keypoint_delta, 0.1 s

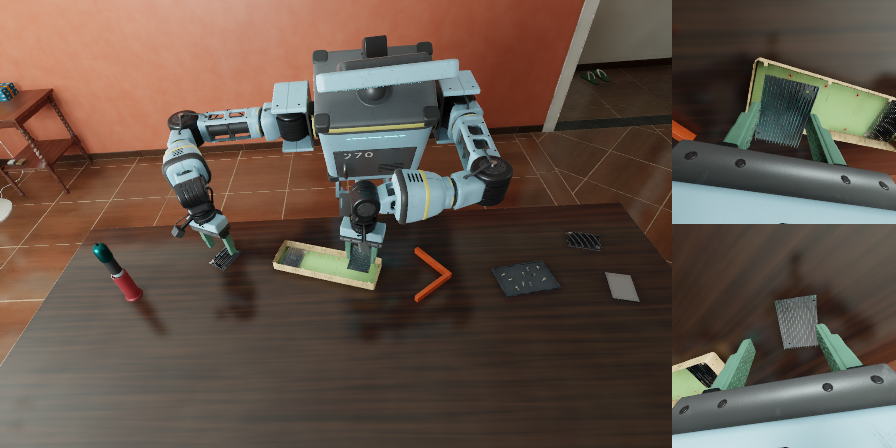R -409 817 777, 9 100 -2, -88 9 47, 76. L 6 806 701, -7 100 2, -96 -8 26, 56. Base. Camera 887, -6 69 72, 100 8 0

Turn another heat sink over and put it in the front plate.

R492517505481508499486495508 L491511504527506497505496497 B500500500
